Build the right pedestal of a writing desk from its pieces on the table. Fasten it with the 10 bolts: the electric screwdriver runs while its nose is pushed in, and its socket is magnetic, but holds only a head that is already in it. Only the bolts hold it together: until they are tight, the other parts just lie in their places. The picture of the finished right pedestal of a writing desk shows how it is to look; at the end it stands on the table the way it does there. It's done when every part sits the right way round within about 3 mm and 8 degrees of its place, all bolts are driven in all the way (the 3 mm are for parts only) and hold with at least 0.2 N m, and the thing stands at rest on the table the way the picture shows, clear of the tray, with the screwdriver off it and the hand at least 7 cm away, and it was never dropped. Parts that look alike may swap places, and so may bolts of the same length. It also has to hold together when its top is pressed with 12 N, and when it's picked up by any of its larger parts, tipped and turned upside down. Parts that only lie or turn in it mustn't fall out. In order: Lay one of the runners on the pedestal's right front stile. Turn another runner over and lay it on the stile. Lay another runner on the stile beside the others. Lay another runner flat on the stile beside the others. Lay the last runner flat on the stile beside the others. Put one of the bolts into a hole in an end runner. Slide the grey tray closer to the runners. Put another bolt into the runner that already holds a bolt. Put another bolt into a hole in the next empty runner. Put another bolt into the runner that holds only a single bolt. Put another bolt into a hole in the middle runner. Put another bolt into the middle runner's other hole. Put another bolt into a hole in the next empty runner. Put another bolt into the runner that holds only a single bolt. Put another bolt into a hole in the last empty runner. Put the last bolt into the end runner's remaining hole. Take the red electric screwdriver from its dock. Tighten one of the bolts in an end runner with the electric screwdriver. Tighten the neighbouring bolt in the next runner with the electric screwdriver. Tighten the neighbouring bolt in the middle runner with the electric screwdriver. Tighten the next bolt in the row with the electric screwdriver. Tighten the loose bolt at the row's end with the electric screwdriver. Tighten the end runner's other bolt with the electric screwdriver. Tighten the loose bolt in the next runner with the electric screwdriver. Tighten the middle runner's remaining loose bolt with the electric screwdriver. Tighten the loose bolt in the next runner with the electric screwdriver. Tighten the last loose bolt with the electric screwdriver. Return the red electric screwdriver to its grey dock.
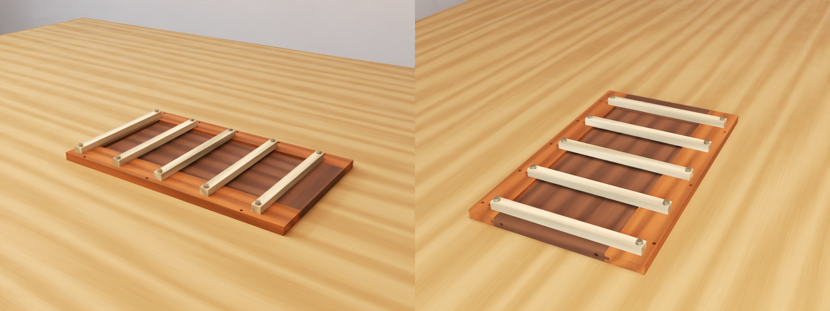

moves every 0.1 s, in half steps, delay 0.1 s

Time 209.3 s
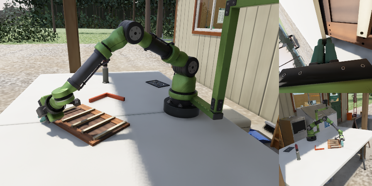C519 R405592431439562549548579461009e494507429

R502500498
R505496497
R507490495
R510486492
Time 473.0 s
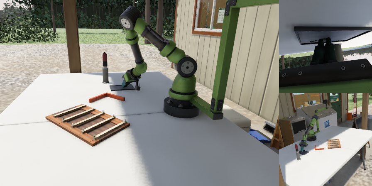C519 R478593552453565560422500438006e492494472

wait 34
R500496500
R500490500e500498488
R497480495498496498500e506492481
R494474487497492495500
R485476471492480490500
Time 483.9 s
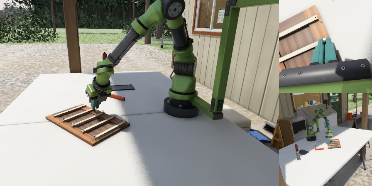C519 R452589454469585542580500560006e525485420

hold
hold
hold
Re491488523
hold
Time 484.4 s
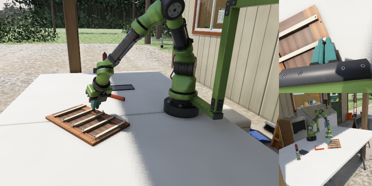C519 R452589454469585542580500560006e525485420

hold
R500500500
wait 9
R500500500502500500500
R500502500504498503500
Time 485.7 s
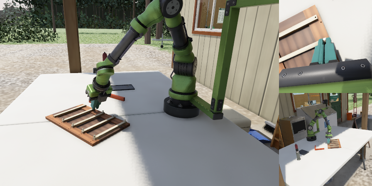C519 R452589454469585542580500560006e524484423

R500502500505498503500
R500502500505498503500
R500502500
R500502500
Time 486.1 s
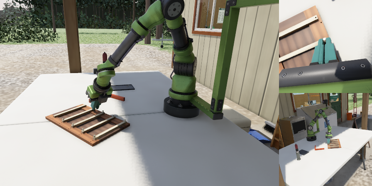C519 R452589454467583545580499561006e525485420

R500504500
hold
R500502502
R500502502
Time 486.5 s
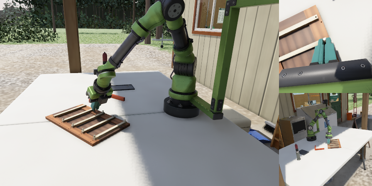C519 R452590454466583545579499561006e525486419

R502504500
hold
R500504500
R500506500
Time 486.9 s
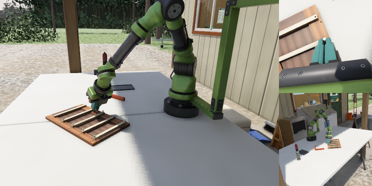C519 R453590454466583545579499561006e525486419

hold
hold
hold
hold
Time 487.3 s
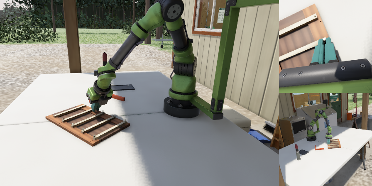C519 R453591455466583545579499561006e524487419

Re485480534
hold
hold
hold
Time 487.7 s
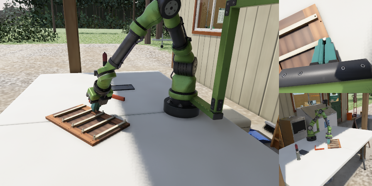C519 R452591455466583545579499561006e522484423

hold
hold
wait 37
R500500500500500500514
R500500500500500500507
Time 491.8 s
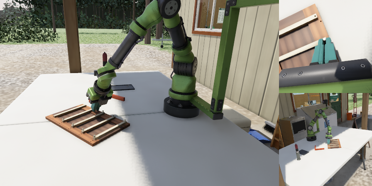C519 R453591454466583545579499561006e522484423

hold
hold
hold
hold
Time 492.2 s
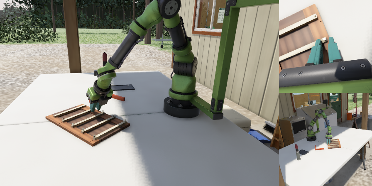C519 R453591454466583545579499561013e522484423

hold
R500496500
R500490502
R499480504498500502500
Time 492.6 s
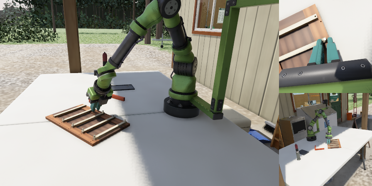C519 R453591455466583545579499561013e522484423

R500472508497502504503
R503474525490508508500
R503478545481516515500
R508488571469526520500
